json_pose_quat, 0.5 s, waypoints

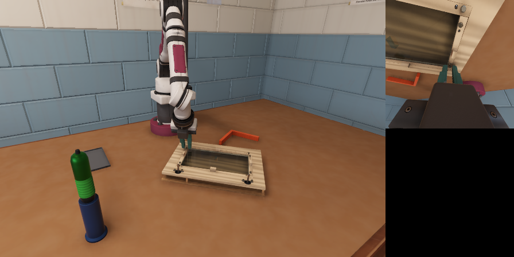R 271 -53 52, -39 30 -87, -62 -78 1, 12. Camera 873 -397 426, -78 48 -40, 52 86 2
{"arm": {"position": [0.271, -0.053, 0.052], "rotation": [0.081, -0.913, 0.318, 0.242], "gripper": 0.012}}

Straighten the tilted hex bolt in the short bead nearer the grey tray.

{"arm": {"position": [0.328, -0.086, 0.087], "rotation": [0.058, -0.961, 0.253, 0.096]}}
